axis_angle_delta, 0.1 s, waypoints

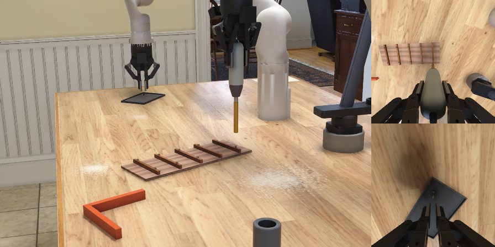R 394 -742 51, 0 1 -100, -99 15 0, 10. L 272 -29 244, 0 0 -100, -94 -35 0, 36. Camera 678 1230 450, -21 -94 -27, -97 22 -3

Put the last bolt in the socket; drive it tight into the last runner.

right position: -0.1 -0.6 -0.4; rotation: 0.96 -0.14 -0.26 5.1
left position: 0.0 0.0 0.0; rotation: -0.04 0.06 -1.00 0.8; gripper: 2.6
